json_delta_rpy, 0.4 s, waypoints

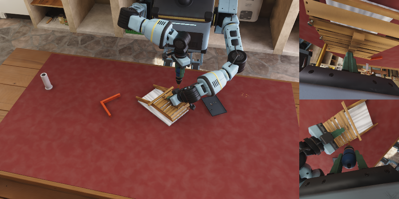R 467 39 253, 1 0 -100, -77 -64 0, 36. L 529 0 109, -41 -60 -69, 83 -56 0, 0. Base. Camera 1561 153 1241, -65 -17 -74, -22 97 -3

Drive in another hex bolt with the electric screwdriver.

{"right": {"position": {"x": 0.8, "y": -0.2, "z": -6.0}, "rotation": {"roll": 0.2, "pitch": 0.4, "yaw": 0.0}, "grip": 0.24}, "left": {"position": {"x": -0.8, "y": 0.1, "z": -9.0}, "rotation": {"roll": 0.8, "pitch": -0.1, "yaw": -0.1}}}
